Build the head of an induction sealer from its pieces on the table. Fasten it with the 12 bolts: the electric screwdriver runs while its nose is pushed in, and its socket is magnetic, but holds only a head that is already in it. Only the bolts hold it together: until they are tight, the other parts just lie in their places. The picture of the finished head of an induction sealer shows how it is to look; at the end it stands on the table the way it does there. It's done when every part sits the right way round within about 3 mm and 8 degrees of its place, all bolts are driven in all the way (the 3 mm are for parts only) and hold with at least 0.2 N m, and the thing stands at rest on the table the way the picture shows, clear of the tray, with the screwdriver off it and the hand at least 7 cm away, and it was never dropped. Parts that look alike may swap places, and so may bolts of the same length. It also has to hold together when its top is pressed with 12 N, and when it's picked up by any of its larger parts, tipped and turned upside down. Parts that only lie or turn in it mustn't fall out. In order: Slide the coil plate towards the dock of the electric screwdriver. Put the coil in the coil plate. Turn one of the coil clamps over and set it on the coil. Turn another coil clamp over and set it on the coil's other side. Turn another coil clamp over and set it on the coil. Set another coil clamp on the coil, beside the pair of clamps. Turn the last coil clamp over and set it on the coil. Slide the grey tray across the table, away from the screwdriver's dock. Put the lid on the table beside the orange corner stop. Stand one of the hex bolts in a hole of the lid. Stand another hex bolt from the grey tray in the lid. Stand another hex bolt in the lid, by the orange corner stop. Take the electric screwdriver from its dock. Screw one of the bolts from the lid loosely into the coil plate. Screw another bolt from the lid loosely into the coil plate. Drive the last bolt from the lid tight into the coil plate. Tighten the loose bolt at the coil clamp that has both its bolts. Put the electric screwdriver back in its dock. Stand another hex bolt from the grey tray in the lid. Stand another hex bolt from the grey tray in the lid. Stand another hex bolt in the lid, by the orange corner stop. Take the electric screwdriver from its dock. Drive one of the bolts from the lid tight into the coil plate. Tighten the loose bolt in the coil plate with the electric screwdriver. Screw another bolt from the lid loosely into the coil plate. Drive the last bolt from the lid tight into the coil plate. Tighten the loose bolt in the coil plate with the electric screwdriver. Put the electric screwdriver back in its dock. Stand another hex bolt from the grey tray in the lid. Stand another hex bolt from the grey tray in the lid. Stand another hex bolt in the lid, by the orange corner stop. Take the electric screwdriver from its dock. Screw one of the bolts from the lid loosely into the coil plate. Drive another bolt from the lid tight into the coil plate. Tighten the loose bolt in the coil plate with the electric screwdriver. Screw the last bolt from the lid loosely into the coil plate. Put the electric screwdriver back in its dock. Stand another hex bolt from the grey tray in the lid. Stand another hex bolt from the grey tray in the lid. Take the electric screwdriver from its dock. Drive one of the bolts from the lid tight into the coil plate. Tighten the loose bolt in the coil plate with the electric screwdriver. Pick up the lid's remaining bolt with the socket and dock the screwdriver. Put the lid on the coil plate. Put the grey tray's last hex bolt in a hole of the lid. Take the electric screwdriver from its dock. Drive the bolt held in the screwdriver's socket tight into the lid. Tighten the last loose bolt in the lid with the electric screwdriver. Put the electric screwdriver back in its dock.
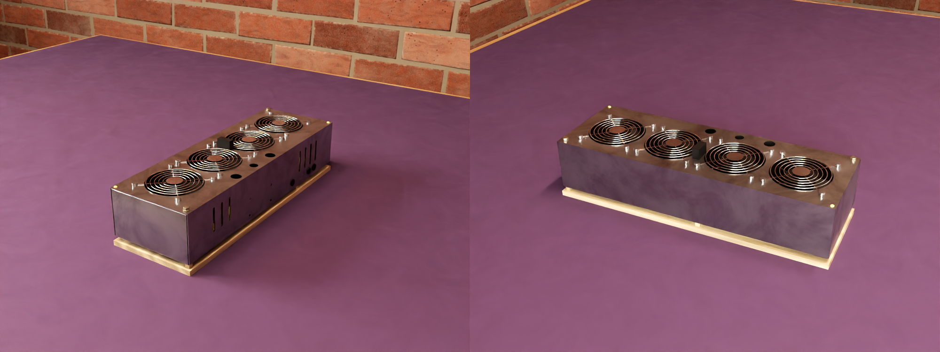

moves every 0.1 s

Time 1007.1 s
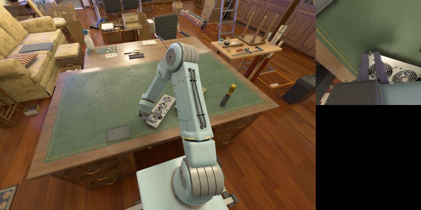C550 R475684371483599499499500600012e519562359

R500491499500500499500
R498490498500499498500
R494491494500495495500
R488495488501490489500
R481499484502484483500e460501491
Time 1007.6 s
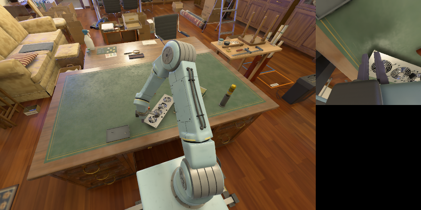C550 R471680367496600499488500599012e516559357

R474502480504479477500
R472503478506477475500
R472504478509476475500e431509474
R475505480511477477500
R474505481512478478500
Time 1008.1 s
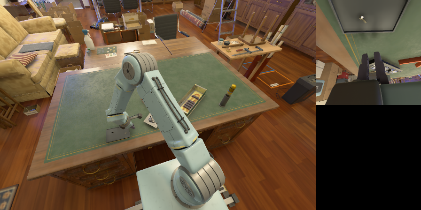C550 R457682356535591521448500586012e482563345

R473504481514477479500
R473503481516477481500
R473501482516479483500
R478500486513483487500
R484501491510488492500
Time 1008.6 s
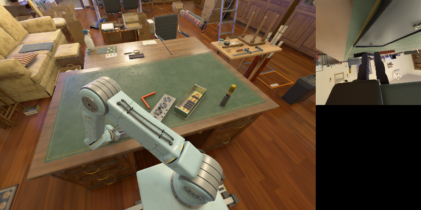C550 R444682348545569557421501561012e455572321

R493500496
R498500498502498499500
R500500500
hold
hold
hold
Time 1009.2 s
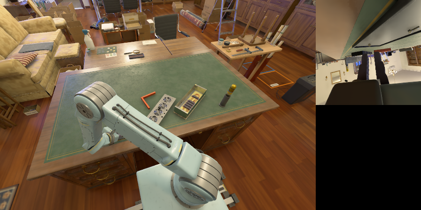C550 R443682347544566561419500559012e451573317

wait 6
R501502501
R503505503
R506508506
R508511509
R507511509
